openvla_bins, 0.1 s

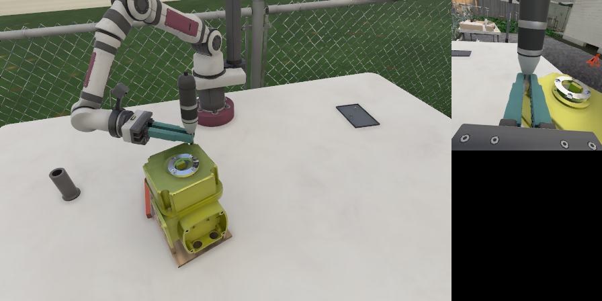R -85 -33 576, 98 19 -5, -15 62 -77, 9. Camera 561, -4 -76 -65

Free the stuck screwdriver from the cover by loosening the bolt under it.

128 128 128 128 128 128 0
